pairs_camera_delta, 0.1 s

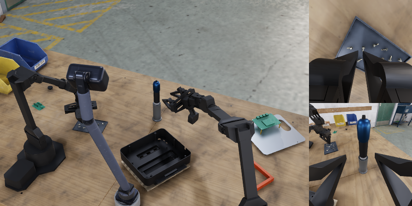R 63 -23 1781, -69 -10 72, 66 -50 56, 56. L -345 90 1892, 2 78 63, 98 -15 16, 9. Camera 1282, -2 -78 -63

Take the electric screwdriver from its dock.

R: position x=-11 y=-10 z=+16 rotation rx=+0.1 ry=+0.8 rz=+3.2 grip=-1 | L: position x=+0 y=+0 z=+0
